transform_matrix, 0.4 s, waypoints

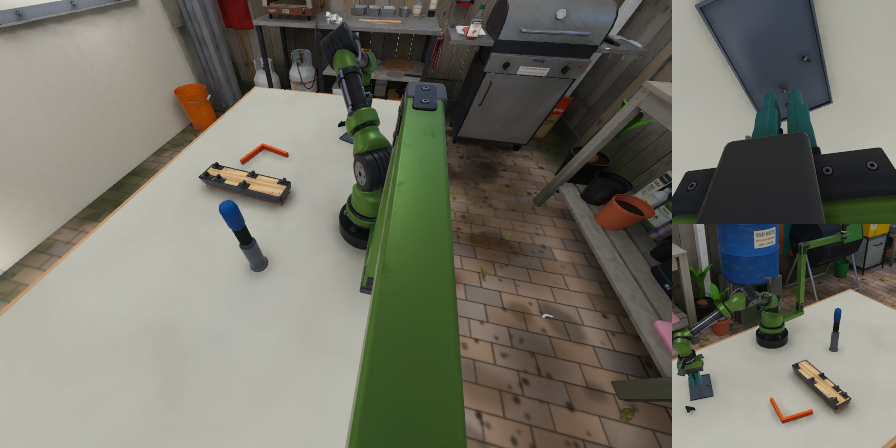R 120 -488 51, 7 12 -99, 51 85 14, 12. Camera -3 427 540, 14 -60 -78, -97 -23 0
matrix: -0.857 0.510 0.073 0.120 0.515 0.849 0.122 -0.488 0.000 0.142 -0.990 0.051; gripper: 0.012

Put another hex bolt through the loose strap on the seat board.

matrix: -0.478 0.868 0.133 0.131 0.869 0.446 0.216 -0.489 0.128 0.219 -0.967 0.046; gripper: 0.011
